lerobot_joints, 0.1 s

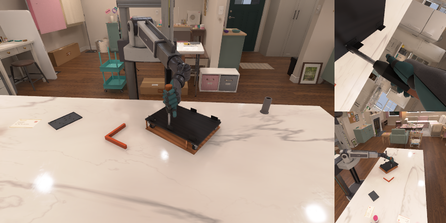R joints -30 76 126 -83 -48 12, 751 202 202, 52 -81 -26, 83 56 -6, 0, tips 66 95 79, 21 40 85, 5 32 79, -11 31 74, -28 38 72. Torso joints 685. Base. Camera 1412 296 573, -85 -8 -52, -9 100 -1
{"j1.pos": -30.3, "j2.pos": 76.0, "j3.pos": 126.4, "j4.pos": -82.8, "j5.pos": -47.7, "j6.pos": 12.1, "grip.pos": 0, "thumb_x.pos": 65.8, "thumb_y.pos": 95.5, "thumb_z.pos": 78.7, "index_x.pos": 20.9, "index_y.pos": 39.9, "index_z.pos": 85.2, "middle_x.pos": 4.6, "middle_y.pos": 32.2, "middle_z.pos": 78.8, "ring_x.pos": -10.9, "ring_y.pos": 31.2, "ring_z.pos": 74.3, "little_x.pos": -27.7, "little_y.pos": 37.7, "little_z.pos": 71.6, "t1.pos": 685.1, "forward.pos": 0.0, "left.pos": 0.0, "turn_left.pos": 0.0}

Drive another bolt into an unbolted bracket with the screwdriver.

{"j1.pos": -30.3, "j2.pos": 76.0, "j3.pos": 128.2, "j4.pos": -82.5, "j5.pos": -47.6, "j6.pos": 12.0, "grip.pos": 0, "thumb_x.pos": 64.2, "thumb_y.pos": 95.0, "thumb_z.pos": 80.5, "index_x.pos": 21.1, "index_y.pos": 38.8, "index_z.pos": 79.5, "middle_x.pos": 4.8, "middle_y.pos": 32.0, "middle_z.pos": 72.1, "ring_x.pos": -10.7, "ring_y.pos": 31.8, "ring_z.pos": 69.1, "little_x.pos": -27.7, "little_y.pos": 37.4, "little_z.pos": 69.9, "t1.pos": 685.2, "forward.pos": 0.0, "left.pos": 0.0, "turn_left.pos": 0.0}
